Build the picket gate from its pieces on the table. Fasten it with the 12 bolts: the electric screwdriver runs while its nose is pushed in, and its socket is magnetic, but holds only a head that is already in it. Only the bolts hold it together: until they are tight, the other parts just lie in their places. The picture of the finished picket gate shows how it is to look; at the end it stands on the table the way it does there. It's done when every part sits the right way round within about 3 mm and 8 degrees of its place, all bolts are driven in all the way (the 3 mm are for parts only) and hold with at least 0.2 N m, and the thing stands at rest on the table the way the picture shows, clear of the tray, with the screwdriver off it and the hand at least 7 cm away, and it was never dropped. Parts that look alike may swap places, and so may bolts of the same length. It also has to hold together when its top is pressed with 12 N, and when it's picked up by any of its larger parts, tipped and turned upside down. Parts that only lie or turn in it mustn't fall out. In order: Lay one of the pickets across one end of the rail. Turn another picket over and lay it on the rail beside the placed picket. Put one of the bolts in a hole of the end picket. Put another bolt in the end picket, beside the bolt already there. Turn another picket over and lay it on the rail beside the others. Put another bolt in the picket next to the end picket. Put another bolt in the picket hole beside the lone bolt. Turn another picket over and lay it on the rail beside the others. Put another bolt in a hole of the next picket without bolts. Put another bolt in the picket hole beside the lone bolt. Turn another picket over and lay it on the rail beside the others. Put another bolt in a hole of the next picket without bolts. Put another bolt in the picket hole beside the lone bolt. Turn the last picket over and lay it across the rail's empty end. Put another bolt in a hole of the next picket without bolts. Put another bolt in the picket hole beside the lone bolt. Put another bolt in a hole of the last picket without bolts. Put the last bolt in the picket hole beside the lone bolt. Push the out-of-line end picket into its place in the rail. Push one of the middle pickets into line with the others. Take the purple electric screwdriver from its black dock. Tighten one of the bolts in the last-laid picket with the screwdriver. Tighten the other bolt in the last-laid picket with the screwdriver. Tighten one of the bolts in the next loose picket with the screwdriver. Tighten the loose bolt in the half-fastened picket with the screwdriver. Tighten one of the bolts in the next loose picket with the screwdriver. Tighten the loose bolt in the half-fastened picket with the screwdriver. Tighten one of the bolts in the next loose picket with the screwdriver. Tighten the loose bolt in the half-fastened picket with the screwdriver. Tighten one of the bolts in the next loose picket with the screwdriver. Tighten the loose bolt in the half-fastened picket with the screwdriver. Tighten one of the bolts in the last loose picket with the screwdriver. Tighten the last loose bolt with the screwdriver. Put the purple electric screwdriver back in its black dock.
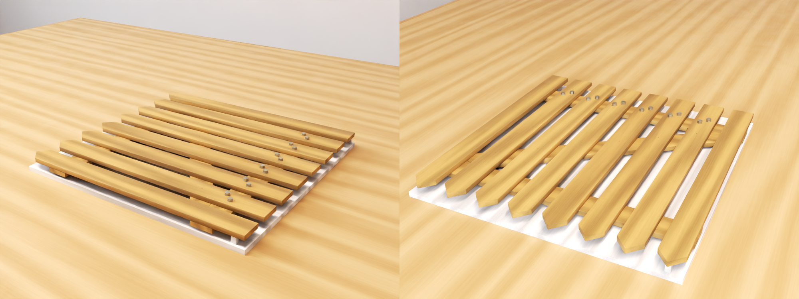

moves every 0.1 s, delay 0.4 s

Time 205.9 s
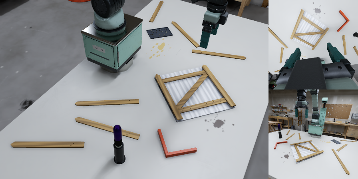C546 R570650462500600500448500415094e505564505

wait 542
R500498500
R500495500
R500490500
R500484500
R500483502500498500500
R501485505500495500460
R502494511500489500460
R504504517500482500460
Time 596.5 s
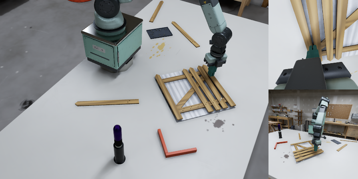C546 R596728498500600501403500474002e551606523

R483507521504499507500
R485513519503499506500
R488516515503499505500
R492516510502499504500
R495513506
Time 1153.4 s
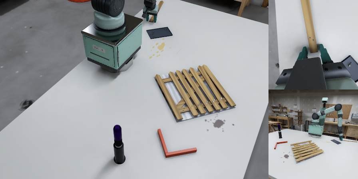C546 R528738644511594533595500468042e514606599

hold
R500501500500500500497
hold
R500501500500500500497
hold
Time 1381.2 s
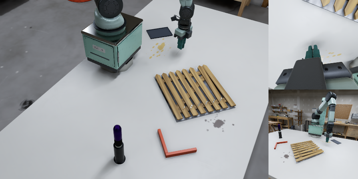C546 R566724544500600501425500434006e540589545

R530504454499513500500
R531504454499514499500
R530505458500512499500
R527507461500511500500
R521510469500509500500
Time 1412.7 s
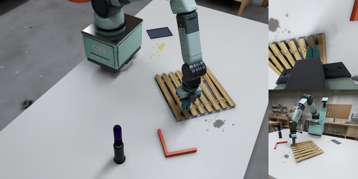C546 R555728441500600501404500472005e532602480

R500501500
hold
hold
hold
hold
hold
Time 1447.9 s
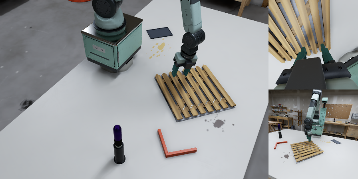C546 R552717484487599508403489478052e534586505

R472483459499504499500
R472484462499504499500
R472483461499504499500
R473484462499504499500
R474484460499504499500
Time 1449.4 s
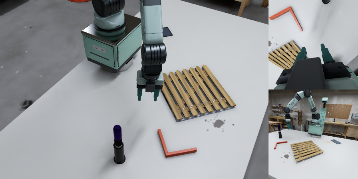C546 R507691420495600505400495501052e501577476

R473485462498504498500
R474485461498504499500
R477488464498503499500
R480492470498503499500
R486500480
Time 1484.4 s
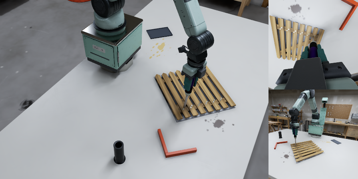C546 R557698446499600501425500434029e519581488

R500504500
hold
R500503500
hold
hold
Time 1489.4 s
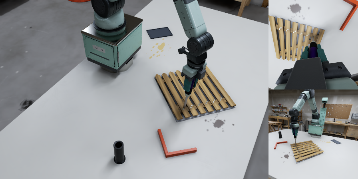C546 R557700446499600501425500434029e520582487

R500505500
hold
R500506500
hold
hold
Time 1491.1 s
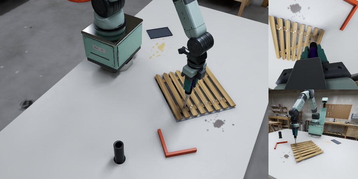C546 R557700446499600501425500434029e519582486

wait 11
R500505500
R500503500
R500501500
R500501500
R500500500
R500493500
R500487499
R498489496
R495495493500500499500
R495500493
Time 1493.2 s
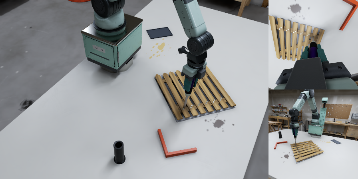C546 R557699446499600501425500434029e519581487

R497501496
R499501498
hold
hold
hold
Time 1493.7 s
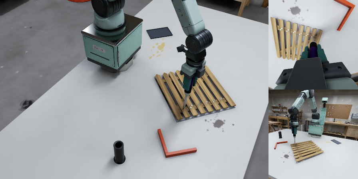C546 R555696443500600501425501434029e516580486

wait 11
R500501500
R500503500
R500504500
R500504500
hold
hold
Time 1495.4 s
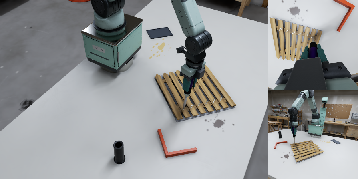C546 R555697443500600501425500434029e517580486

R500503500
hold
R500504501
hold
hold
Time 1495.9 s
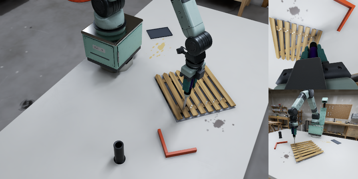C546 R555697443500600500425500434029e517581485

hold
hold
R500503501
hold
R500503500
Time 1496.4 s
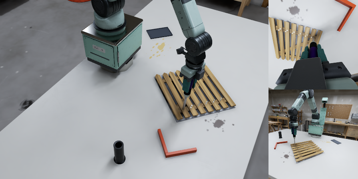C546 R555698443500600501425500434029e517581485

R500503500
hold
hold
R500503500
hold
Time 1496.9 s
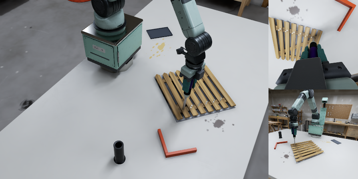C546 R555698443500600501425500434029e517581485

hold
R500504500
hold
R500503500
hold
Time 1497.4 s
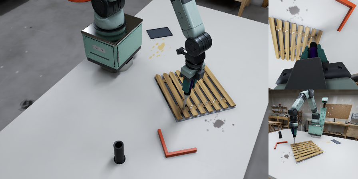C546 R555698443500600501425500434029e517581485

hold
hold
hold
hold
hold
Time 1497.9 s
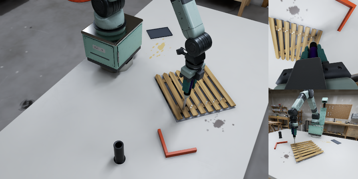C546 R555698443500600501425500434029e517581485

hold
hold
R500503500
R500504500
R500505500
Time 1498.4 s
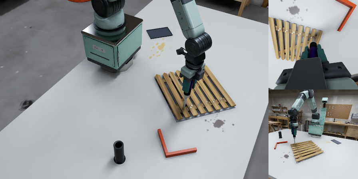C546 R555699443500600501425500434029e517581485

hold
R500504500
R500505500
hold
hold
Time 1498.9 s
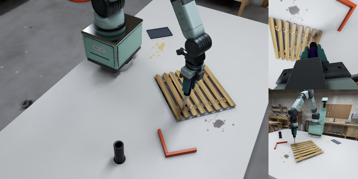C546 R555699443500600501425500434029e517581485

hold
R500505501
hold
hold
R500505500
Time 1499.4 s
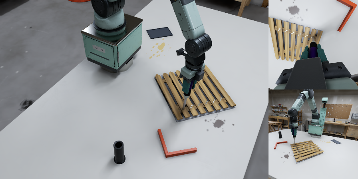C546 R555699443500600501425500434029e518582485

hold
hold
hold
R500505500
hold
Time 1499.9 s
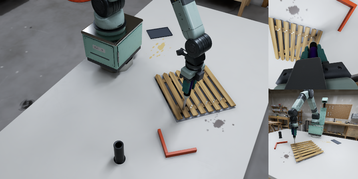C546 R555700443500600501425500434029e518582485

hold
R500505501
hold
R500506500
R500505500
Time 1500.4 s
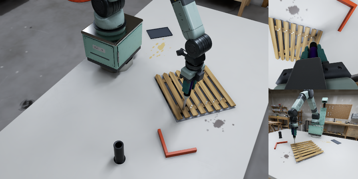C546 R555700443500600501425500434029e518582484

hold
hold
hold
hold
hold
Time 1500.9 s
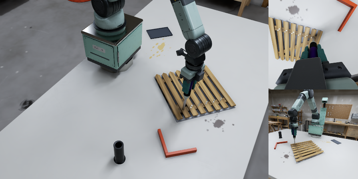C546 R555700443500600501425500434029e518582484

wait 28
R500504500
R500502500
R500501500
hold
R500496500
R500488501
R503488502
R507493504
R514498507
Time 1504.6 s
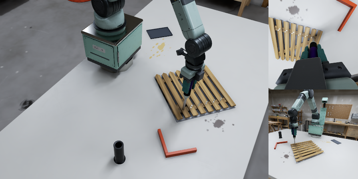C546 R555699443500600501425500434029e518582485

R520499510
R522499511
R518500508
R511501505
R505501502
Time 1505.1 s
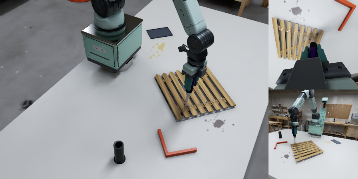C546 R558696445500600500425500434029e518580487

R502501500
hold
hold
hold
hold
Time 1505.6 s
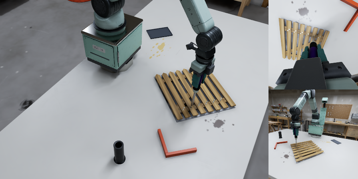C546 R565696448500600500425500434029e522582489

hold
hold
hold
hold
hold
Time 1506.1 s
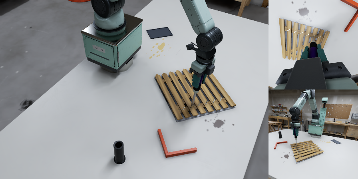C546 R566697448500600501425501434029e522582489

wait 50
R499499500
hold
hold
hold
hold
hold
hold
hold
hold
hold
R500500500
R500502500
R500503500
R500504500
R500504501
R500504501
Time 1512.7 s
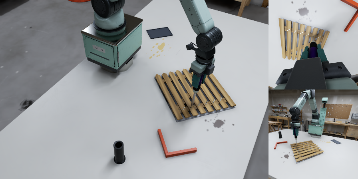C546 R565697448500600501425501434029e522582489

hold
hold
hold
hold
R500504501
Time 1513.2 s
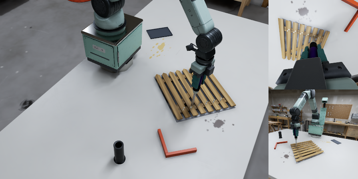C546 R565698448500600500425500434029e522583489

hold
hold
R500503501
R500503502
hold
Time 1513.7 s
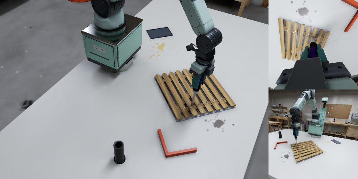C546 R565698448500600500425500434029e522583489

hold
R501504501
hold
hold
hold
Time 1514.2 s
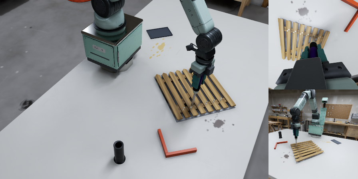C546 R565698448500600500425500434029e523583489

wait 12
R500503502
R500502502
R500501501
hold
R500502501
R500501502
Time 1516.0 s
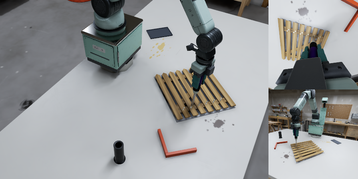C546 R566698448500600500425499434029e523583489

R501501502
hold
R500501502
hold
R501500502
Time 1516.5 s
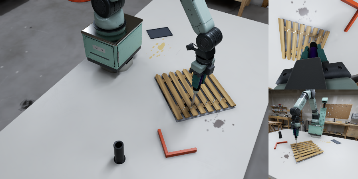C546 R566697448500600500425500434029e522583489

R501501501
hold
hold
hold
hold
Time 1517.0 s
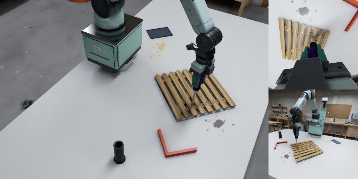C546 R566697449500600500425500434029e523583489

hold
hold
hold
hold
R500502501
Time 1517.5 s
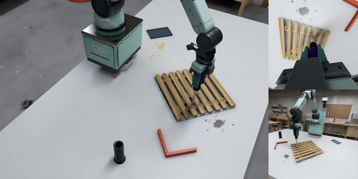C546 R566698449500600500425500434029e523583489

R500503501
hold
hold
R500503501
hold
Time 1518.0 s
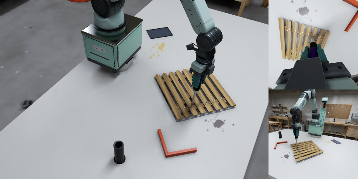C546 R566698449500600500425500434029e523583489

R500503500
R500503500
R500504500
hold
hold
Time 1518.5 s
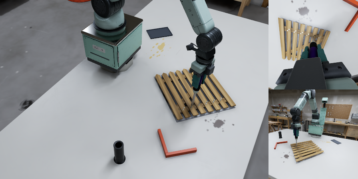C546 R566698449500600500425500434029e523583489

hold
hold
hold
hold
hold
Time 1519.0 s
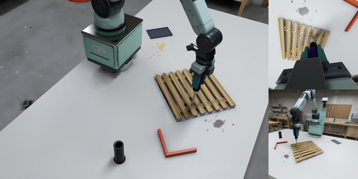C546 R566698449500600500425500434029e523583489

R500503500500500499500
hold
R501503500
hold
hold
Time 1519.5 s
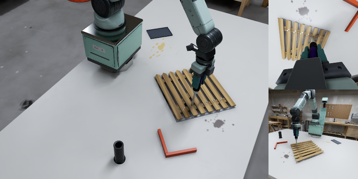C546 R566698449500600500425500434029e523583489

hold
hold
hold
hold
hold
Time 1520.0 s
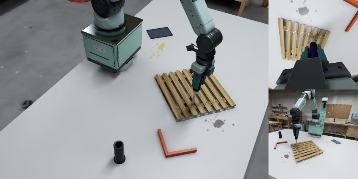C546 R566698449500600500425500434029e523583489

hold
hold
hold
hold
hold
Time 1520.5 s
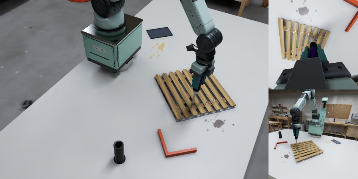C546 R566699449500600500425500434029e523583489

hold
hold
hold
hold
hold
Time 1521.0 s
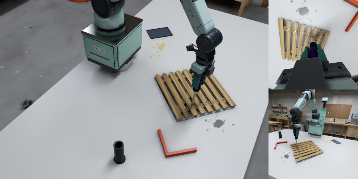C546 R566699449500600500425500434029e523583489

hold
hold
hold
hold
hold
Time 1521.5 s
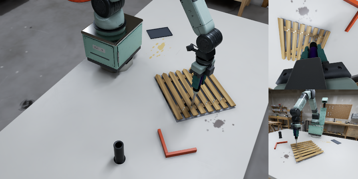C546 R566699449500600500425500434029e523583489

R500503500
R500504500
hold
R501504500
hold
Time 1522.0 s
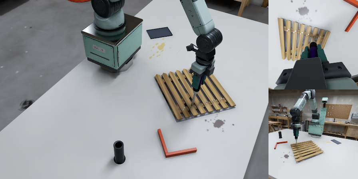C546 R566699449500600500425500434029e523583489

R500504500
R500504500
R500505500
hold
hold
